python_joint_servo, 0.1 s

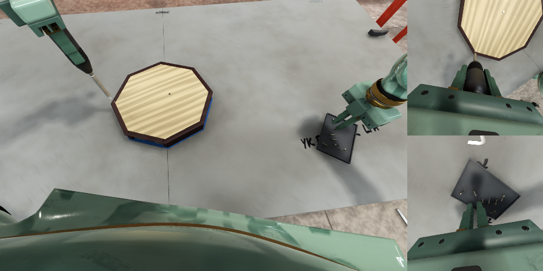R joints 94 68 -98 105 111 -88 -51, 476 -361 44, 0 5 -100, -91 -41 -2, 9. L joints 126 67 -104 112 -117 116 -43, 460 339 227, 0 -1 -100, -75 -66 0, 36. Torso joints 236. Base. Camera 172 9 488, 43 6 -90, 14 -99 0
right.servo_j([1.640, 1.187, -1.711, 1.829, 1.935, -1.535, -0.896])
right.gripper.move(0.009)
left.servo_j([2.206, 1.177, -1.808, 1.959, -2.036, 2.021, -0.755])
left.gripper.move(0.036)
torso.move(0.236)
base.move(0.000, 0.000, 0.000)

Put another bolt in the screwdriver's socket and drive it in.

right.servo_j([1.619, 1.189, -1.699, 1.819, 1.901, -1.560, -1.088])
right.gripper.move(0.010)
left.servo_j([2.205, 1.177, -1.814, 1.960, -2.047, 2.024, -0.756])
left.gripper.move(0.014)
